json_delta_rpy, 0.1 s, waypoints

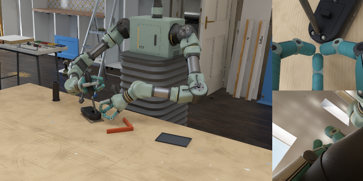R 510 -3 210, 15 94 31, -99 16 0, 28, tips 0 27 134, 17 13 155, -16 9 156. L 502 11 49, 38 -70 -60, -89 -45 -3, 8, tips 0 12 133, 10 -6 132, -10 -6 133. Base. Camera 1760 1157 689, -77 -57 -29, -60 80 3

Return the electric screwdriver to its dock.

{"right": {"position": {"x": -4.7, "y": -27.3, "z": 2.4}, "rotation": {"roll": 9.4, "pitch": -0.9, "yaw": -0.1}, "grip": 0.21, "thumb": {"thumb_x": 8.0, "thumb_y": 8.1, "thumb_z": -7.0}, "index": {"index_x": -4.0, "index_y": -4.0, "index_z": 0.0}, "middle": {"middle_x": 0.0, "middle_y": -4.0, "middle_z": -1.0}}, "left": {"position": {"x": 0.0, "y": -0.1, "z": -0.4}, "rotation": {"roll": -0.2, "pitch": 0.3, "yaw": 0.1}, "thumb": {"thumb_x": 0.0, "thumb_y": 0.1, "thumb_z": 0.0}, "index": {"index_x": -0.3, "index_y": 0.7, "index_z": 0.1}, "middle": {"middle_x": -0.2, "middle_y": -0.1, "middle_z": 0.1}}, "base": {"forward": 0.0, "left": -0.3, "turn_left": 0.0}}
